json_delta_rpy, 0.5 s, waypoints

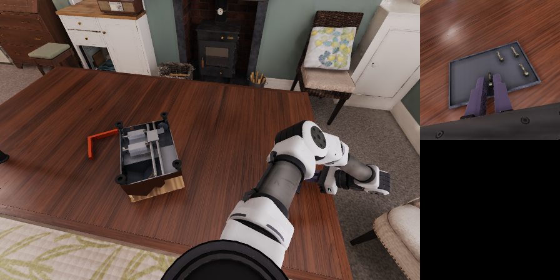R 717 -265 24, 33 75 -57, 91 -41 0, 12. Base. Head 11 48. Camera 247 15 685, 66 13 -74, 19 -98 0

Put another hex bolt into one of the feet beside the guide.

{"arm": {"position": {"x": 1.1, "y": 3.3, "z": -4.2}, "grip": 0.00}, "base": {"forward": 0.0, "left": -0.1, "turn_left": 0.0}}
